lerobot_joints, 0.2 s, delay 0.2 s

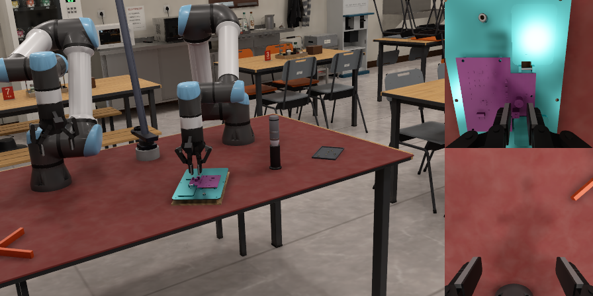R joints -27 -27 128 101 90 -28, 378 -437 986, 0 -1 -100, 0 -100 1, 81. L joints 33 21 106 127 90 -4, 456 -2 841, 0 0 -100, -60 -80 0, 18. Camera 1955 -728 1427, -83 47 -30, 50 86 -6
{"right_j1.pos": -27.5, "right_j2.pos": -27.2, "right_j3.pos": 128.2, "right_j4.pos": 100.9, "right_j5.pos": 90.3, "right_j6.pos": -27.6, "right_grip.pos": 95, "left_j1.pos": 33.4, "left_j2.pos": 21.2, "left_j3.pos": 106.2, "left_j4.pos": 126.9, "left_j5.pos": 89.9, "left_j6.pos": -3.6, "left_grip.pos": 21}

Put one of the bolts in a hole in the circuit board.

{"right_j1.pos": -27.5, "right_j2.pos": -27.2, "right_j3.pos": 128.2, "right_j4.pos": 100.9, "right_j5.pos": 90.3, "right_j6.pos": -27.6, "right_grip.pos": 95, "left_j1.pos": 33.4, "left_j2.pos": 20.7, "left_j3.pos": 105.7, "left_j4.pos": 125.8, "left_j5.pos": 89.9, "left_j6.pos": -3.6, "left_grip.pos": 21}
